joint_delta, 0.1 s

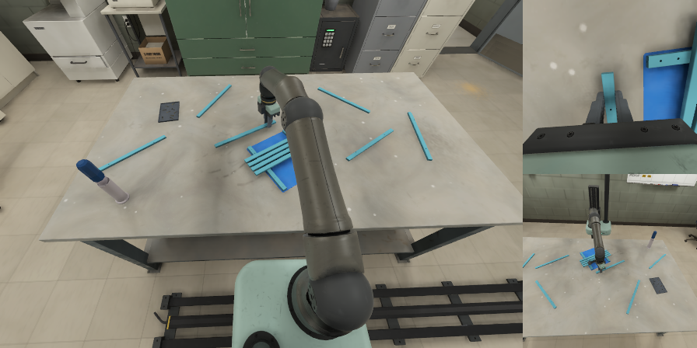R joints -6 66 6 45 -6 69 71, 746 104 28, 1 0 -100, -87 -50 0, 17. Torso joints 429. Base. Camera 5 149 670, 57 -1 -82, -2 -100 0

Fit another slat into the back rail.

R511463500524502514486484
